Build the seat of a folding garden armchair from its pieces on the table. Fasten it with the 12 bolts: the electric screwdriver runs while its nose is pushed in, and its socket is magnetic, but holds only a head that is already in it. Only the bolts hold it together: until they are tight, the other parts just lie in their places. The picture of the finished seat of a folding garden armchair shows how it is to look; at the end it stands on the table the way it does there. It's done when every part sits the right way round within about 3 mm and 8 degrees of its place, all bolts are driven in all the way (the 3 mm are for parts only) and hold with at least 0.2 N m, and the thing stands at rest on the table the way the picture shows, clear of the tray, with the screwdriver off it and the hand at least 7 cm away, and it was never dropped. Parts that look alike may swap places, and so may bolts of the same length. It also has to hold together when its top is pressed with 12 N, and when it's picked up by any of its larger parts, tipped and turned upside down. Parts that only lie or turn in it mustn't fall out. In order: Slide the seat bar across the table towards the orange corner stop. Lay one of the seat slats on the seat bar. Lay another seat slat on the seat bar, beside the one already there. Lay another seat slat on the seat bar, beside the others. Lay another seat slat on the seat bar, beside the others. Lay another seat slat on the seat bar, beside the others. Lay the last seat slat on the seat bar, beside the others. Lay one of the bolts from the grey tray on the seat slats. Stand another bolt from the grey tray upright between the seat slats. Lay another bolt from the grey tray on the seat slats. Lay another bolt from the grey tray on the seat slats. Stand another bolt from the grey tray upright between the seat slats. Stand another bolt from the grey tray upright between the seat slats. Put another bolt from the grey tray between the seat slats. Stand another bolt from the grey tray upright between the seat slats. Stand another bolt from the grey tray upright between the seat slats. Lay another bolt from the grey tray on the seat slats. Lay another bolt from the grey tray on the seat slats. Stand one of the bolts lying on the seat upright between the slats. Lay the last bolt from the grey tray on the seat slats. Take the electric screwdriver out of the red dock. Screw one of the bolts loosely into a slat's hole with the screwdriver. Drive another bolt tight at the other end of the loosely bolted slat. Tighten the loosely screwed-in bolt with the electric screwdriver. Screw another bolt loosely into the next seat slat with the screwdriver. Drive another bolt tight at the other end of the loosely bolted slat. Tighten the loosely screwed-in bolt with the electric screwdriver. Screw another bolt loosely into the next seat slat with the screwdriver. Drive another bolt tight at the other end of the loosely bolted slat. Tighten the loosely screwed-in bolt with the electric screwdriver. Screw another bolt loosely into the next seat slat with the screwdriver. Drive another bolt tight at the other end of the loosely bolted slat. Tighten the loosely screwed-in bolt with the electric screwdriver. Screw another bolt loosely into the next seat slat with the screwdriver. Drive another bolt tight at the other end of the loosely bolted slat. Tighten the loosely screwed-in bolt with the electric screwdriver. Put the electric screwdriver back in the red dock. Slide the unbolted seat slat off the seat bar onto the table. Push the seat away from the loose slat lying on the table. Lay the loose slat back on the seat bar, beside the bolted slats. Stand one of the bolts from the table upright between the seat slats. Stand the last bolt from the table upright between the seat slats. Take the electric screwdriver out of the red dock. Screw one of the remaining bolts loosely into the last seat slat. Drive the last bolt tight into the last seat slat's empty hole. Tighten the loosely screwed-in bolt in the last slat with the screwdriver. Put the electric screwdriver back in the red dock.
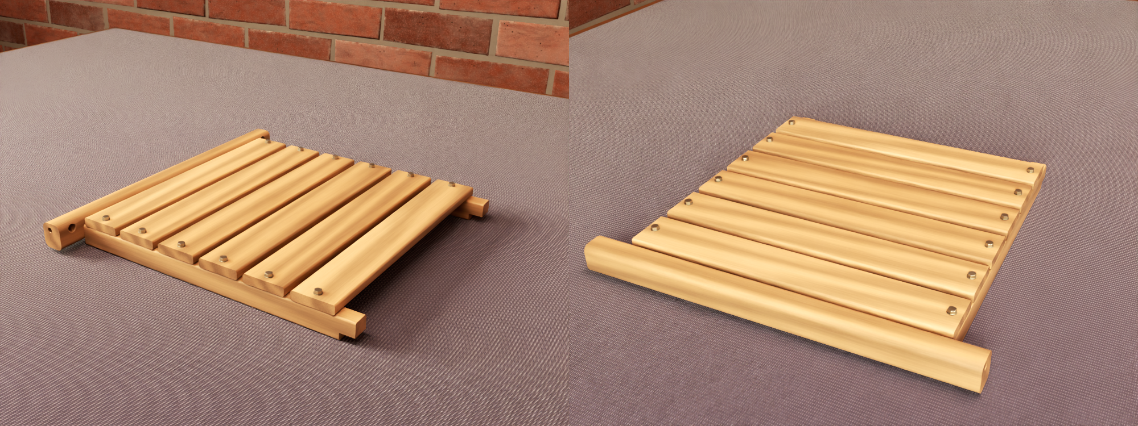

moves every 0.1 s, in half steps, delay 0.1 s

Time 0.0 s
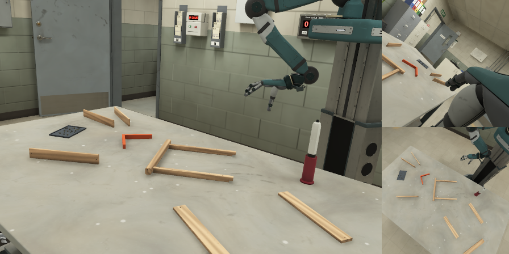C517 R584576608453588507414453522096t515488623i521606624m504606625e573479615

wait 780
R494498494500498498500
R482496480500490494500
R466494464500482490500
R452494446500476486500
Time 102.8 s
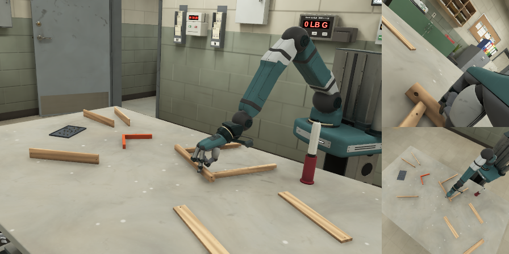C517 R520619515470594482419465453000t521544580i517548624m506543575e602508567

hold
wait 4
Ri499503501
hold
Ri499503501
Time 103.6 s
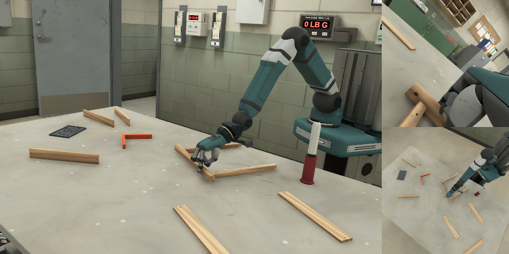C517 R520619515470594482419465453000t521544580i517547624m506543575e602508567

Ri500501500
hold
hold
hold
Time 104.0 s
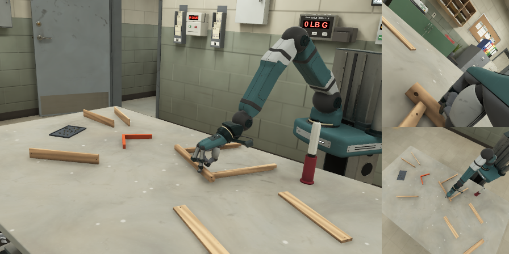C517 R520619515470594482419465453000t521544580i518546624m506543575e602508567

hold
hold
Ri499503501
hold
Ri499503501
Ri500501500
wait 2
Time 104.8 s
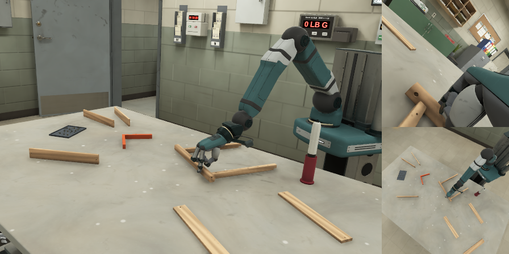C517 R520619515470594482419465453000t521544580i517547624m506543575e602508567

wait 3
Ri499503501
hold
Ri499503501
Ri500501500
hold
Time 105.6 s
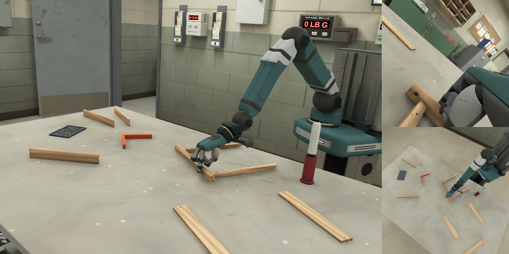C517 R520619515470594482419465453000t521544580i517548625m506543575e602508567

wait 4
Ri499503501
hold
Ri499503501
Ri500501500
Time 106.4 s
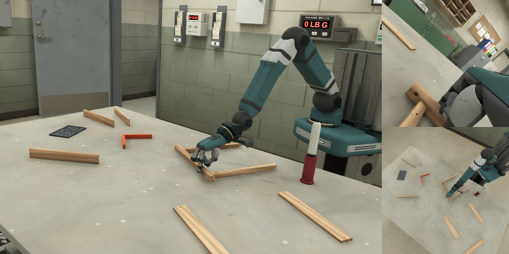C517 R520619515470594482419465453000t521544580i517548625m506543575e602508567

hold
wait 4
Ri499503501
hold
Ri499503501
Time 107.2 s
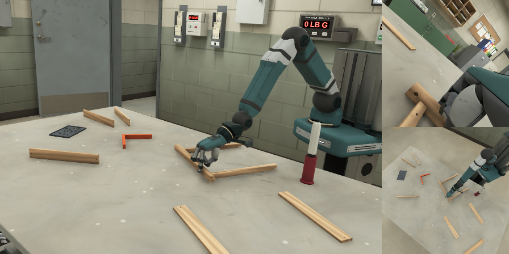C517 R520619515470594482419465453000t521544580i517547624m506543575e602508567

Ri500501500
hold
hold
hold
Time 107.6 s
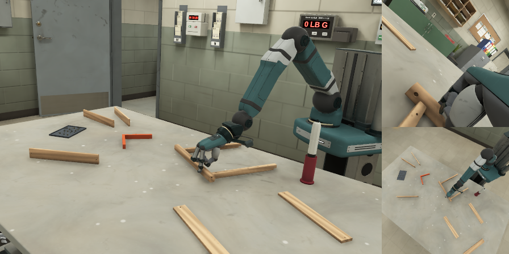C517 R520619515470594482419465453000t521544580i518546624m506543575e602508567

hold
hold
Ri499503501
hold
Ri499503501
Ri500501500
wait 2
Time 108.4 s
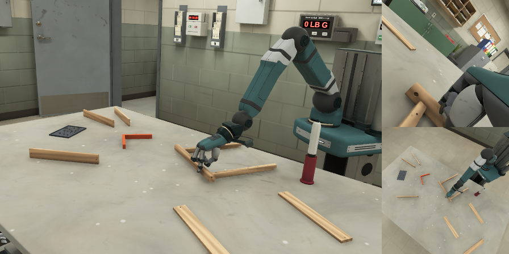C517 R520619515470594482419465453000t521544580i517546624m506543575e602508567

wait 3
Ri499503501
hold
Ri499503501
Ri500501500
hold
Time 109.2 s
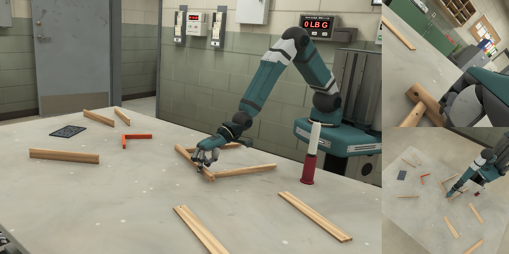C517 R520619515470594482419465453000t521544580i517548625m506543575e602508567

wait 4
Ri499503501
hold
Ri499503501
Ri500501500
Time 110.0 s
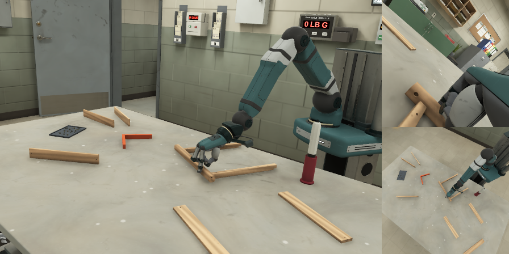C517 R520619515470594482419465453000t521544580i517548625m506543575e602508567

hold
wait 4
Ri499503501
hold
Ri499503501
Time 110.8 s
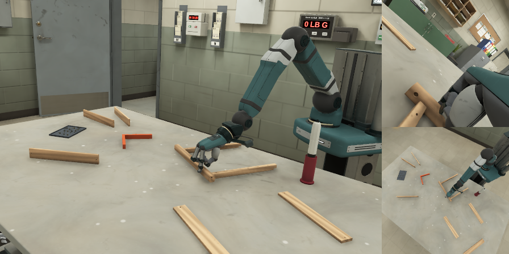C517 R520619515470594482419465453000t521544580i517547624m506543575e602508567

Ri500501500
hold
hold
hold
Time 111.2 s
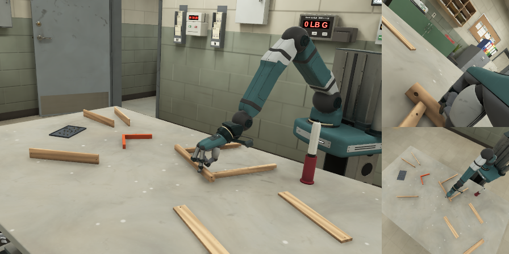C517 R520619515470594482419465453000t521544580i518546624m506543575e602508567

hold
hold
Ri499503501
hold
Ri499503501
Ri500501500
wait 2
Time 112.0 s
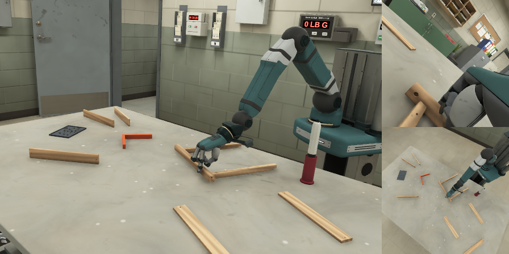C517 R520619515470594482419465453000t521544580i517546624m506543575e602508567

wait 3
Ri499503501
hold
Ri499503501
Ri500501500
hold
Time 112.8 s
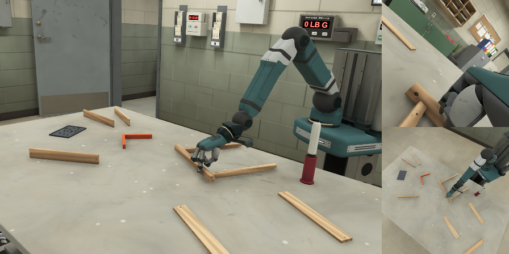C517 R520619515470594482419465453000t521544580i517548625m506543575e602508567

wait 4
Ri499503501
hold
Ri499503501
Ri500501500
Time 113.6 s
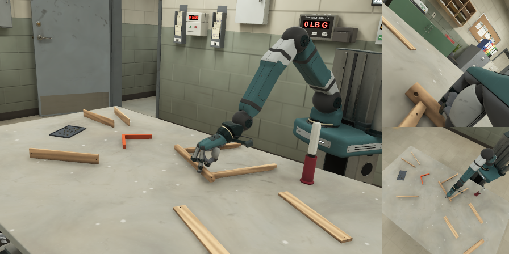C517 R520619515470594482419465453000t521544580i517547624m506543575e602508567

hold
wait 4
Ri499503501
hold
Ri499503501
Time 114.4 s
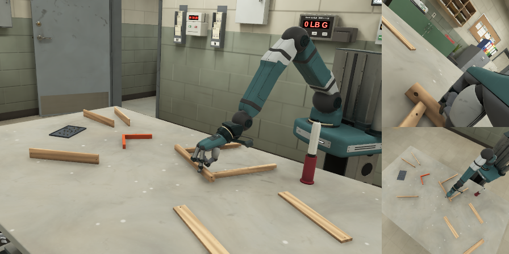C517 R520619515470594482419465453000t521544580i517547624m506543575e602508567

Ri500501500
hold
hold
hold
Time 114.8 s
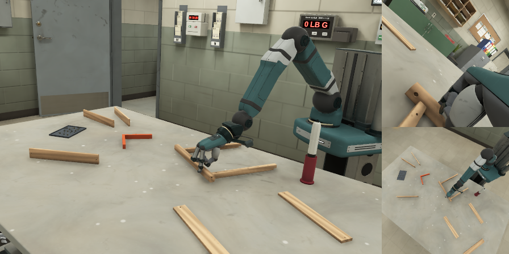C517 R520619515470594482419465453000t521544580i518546624m506543575e602508567

hold
hold
Ri499503501
hold
Ri499503501
Ri500501500
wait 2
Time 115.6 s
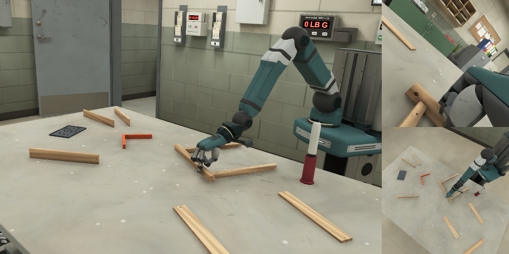C517 R520619515470594482419465453000t521544580i517546624m506543575e602508567

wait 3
Ri499503501
hold
Ri499503501
Ri500501500
hold
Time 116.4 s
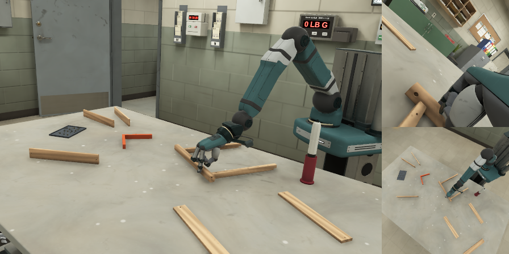C517 R520619515470594482419465453000t521544580i517548625m506543575e602508567

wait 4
Ri499503501
hold
Ri499503501
Ri500501500
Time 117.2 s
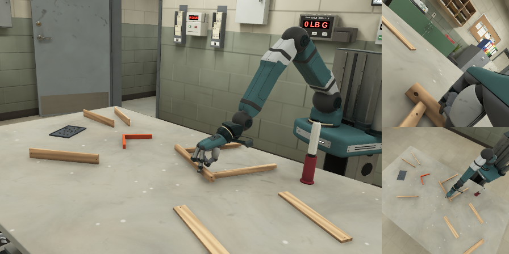C517 R520619515470594482419465453000t521544580i517547624m506543575e602508567

hold
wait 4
Ri499503501
hold
Ri499503501
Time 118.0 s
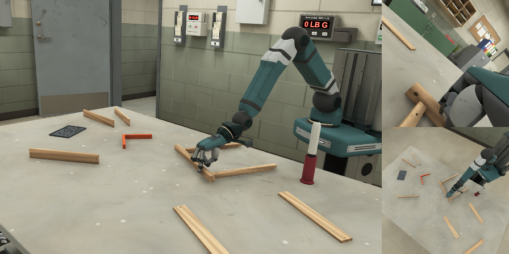C517 R520619515470594482419465453000t521544580i517547624m506543575e602508567

Ri500501500
hold
hold
hold
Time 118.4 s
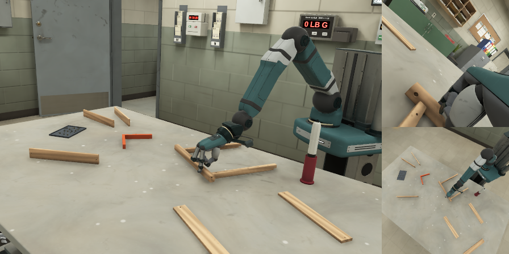C517 R520619515470594482419465453000t521544580i518546624m506543575e602508567

hold
hold
Ri499503501
hold
Ri499503501
Ri500501500
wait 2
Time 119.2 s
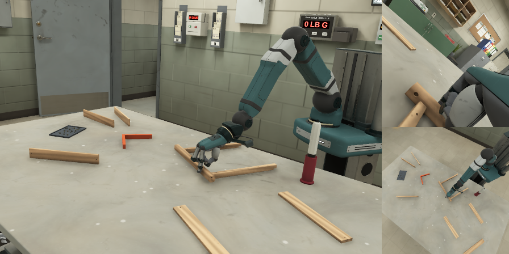C517 R520619515470594482419465453000t521544580i517547624m506543575e602508567

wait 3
Ri499503501
hold
Ri499503501
Ri500501500
hold
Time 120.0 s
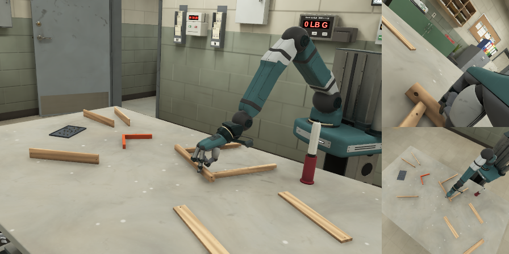C517 R520619515470594482419465453000t521544580i517548625m506543575e602508567

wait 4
Ri499503501
hold
Ri499503501
Ri500501500
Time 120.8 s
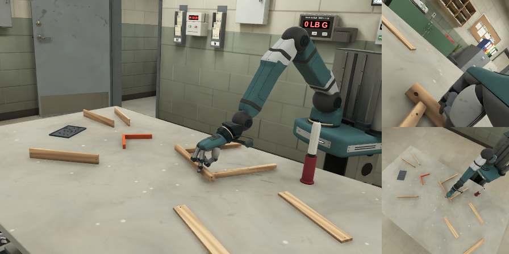C517 R520619515470594482419465453000t521544580i517547624m506543575e602508567

hold
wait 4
Ri499503501
hold
Ri499503501
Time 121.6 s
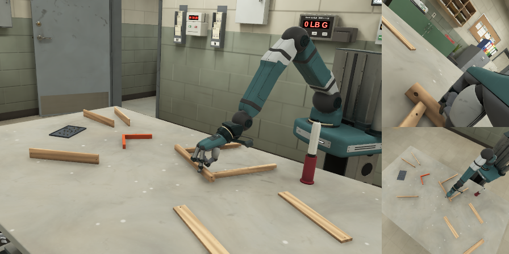C517 R520619515470594482419465453000t521544580i517547624m506543575e602508567

Ri500501500
hold
hold
hold
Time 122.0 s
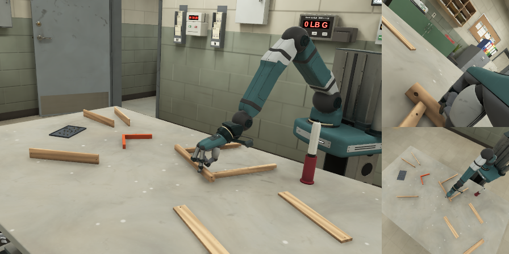C517 R520619515470594482419465453000t521544580i518546624m506543575e602508567

hold
hold
Ri499503501
hold
Ri499503501
Ri500501500
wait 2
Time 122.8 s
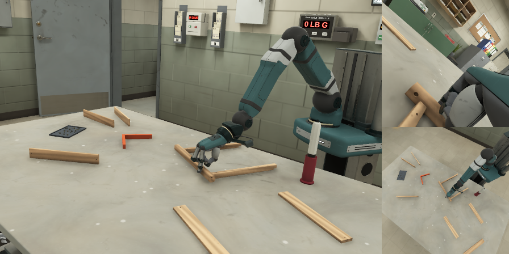C517 R520619515470594482419465453000t521544580i517547624m506543575e602508567

hold
R500488500
R496472500
R494454504
R494446514500502500500i500502501
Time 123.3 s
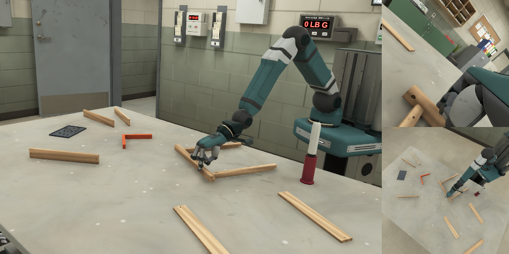C517 R520616515469594482419465453000t521544580i518546624m506543575e603507568

R496456538500506500500
R496478566500512500500
R494496586500514500500
R492502592500516500500
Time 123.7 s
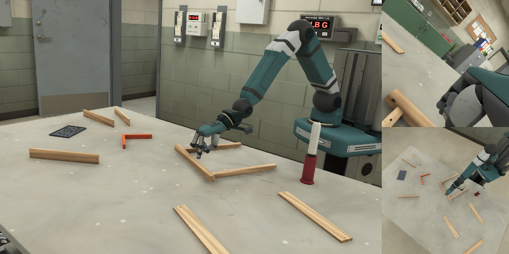C517 R519608522469593483417465456000t521544580i518547624m506543575e607501573

R490502588500516500500
R488502582502514500500
R490500568502512500500
R494500550500510500500
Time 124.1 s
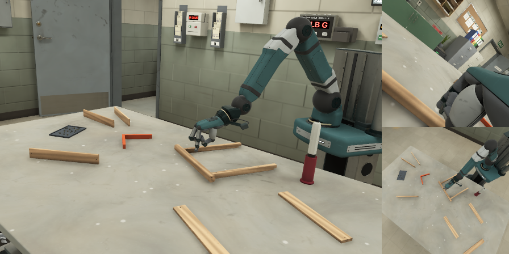C517 R517608540467593487413464466000t521544580i518547624m506543575e608499579

R496502528
R498502512
hold
hold
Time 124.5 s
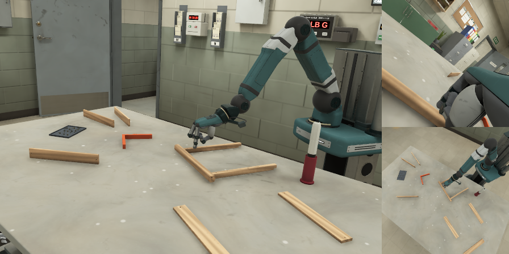C517 R517608546466593488412464469000t521544580i518547624m506543575e608498582

hold
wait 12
R504508502
R512524504
R516538504
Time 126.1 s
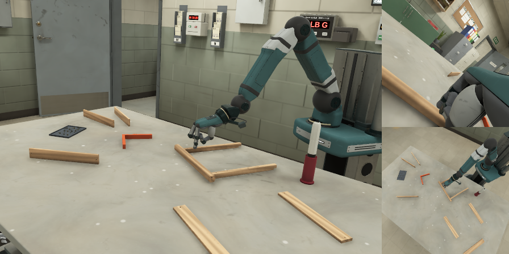C517 R517609547466593489412464469000t521544580i518547624m506543575e607498582

R512540502
R502534500
R494528496
R484520490
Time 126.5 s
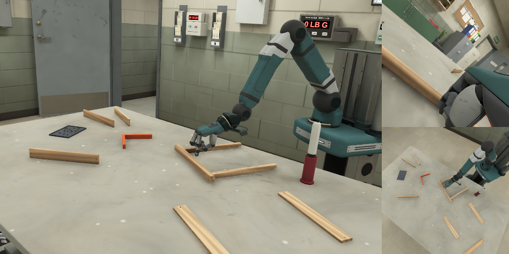C517 R518618547466593488412464469000t521544580i518547624m506543575e602503580

R474508484500498500500
R466502476
R456500466500496500500
R452500458500496500500i499502501
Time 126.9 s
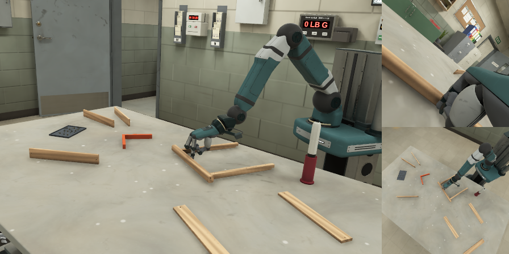C517 R513619543467594488412465468000t521544580i518546624m506543575e600505578

R450496454500494500500i499503501
R454496452i499503501
R456498450500494500500i499504501
R460502452500494500500
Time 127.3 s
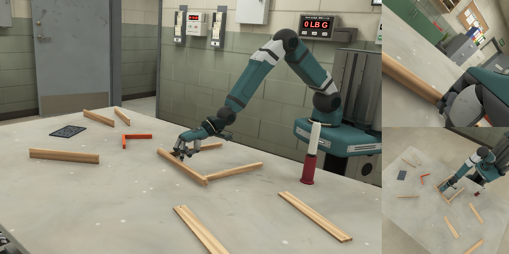C517 R503619534468594487413465465000t521544580i517546624m506543575e596510575

R466504454
R474502462498496502500
R482500470i499504501
R490500480500498500500
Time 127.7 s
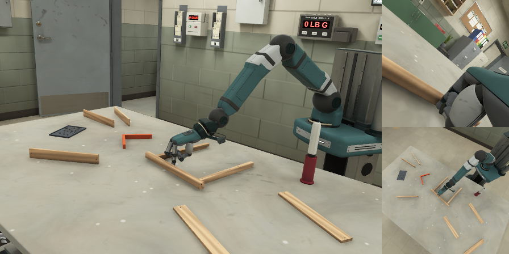C517 R496619524468594486414465462000t521544580i518546624m506543575e592516570

R496500490500498500500
R498500496
Ri499505502
hold
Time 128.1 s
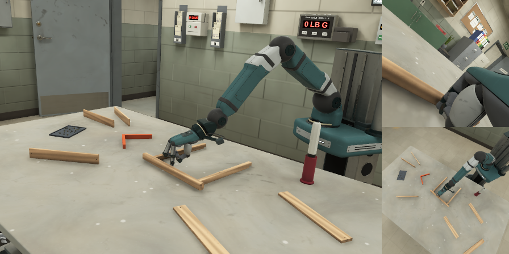C517 R495619523468594486415465462000t521544580i518546624m506543575e592517570

Ri499506502
hold
hold
hold
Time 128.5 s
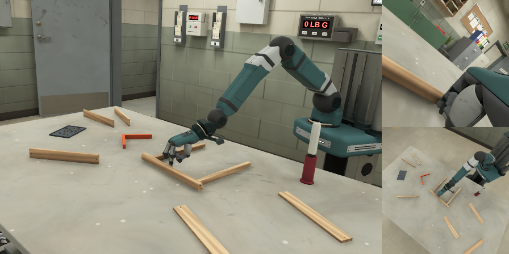C517 R496619523468594486415465462000t521544580i517550625m506543575e592517570

hold
hold
Ri500501500
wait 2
Ri499504501
Ri499505502
hold
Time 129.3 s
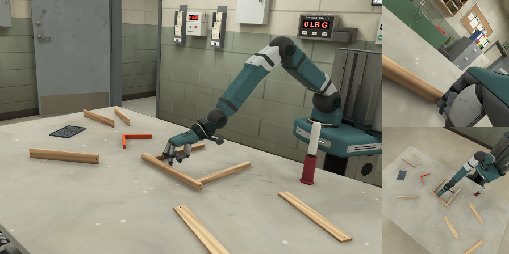C517 R496619523468594486415465462000t521544580i517549625m506543575e592517570

Ri499504501
Ri499501500
Ri500498500
Ri500497499
hold
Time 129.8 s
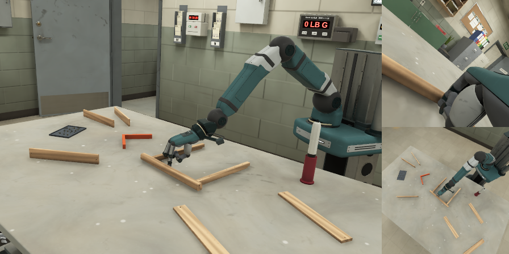C517 R496619523468594486415465462000t521544580i516553626m506543575e592517570

Ri501496499
Ri500501500
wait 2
Ri500502501
Ri500502501
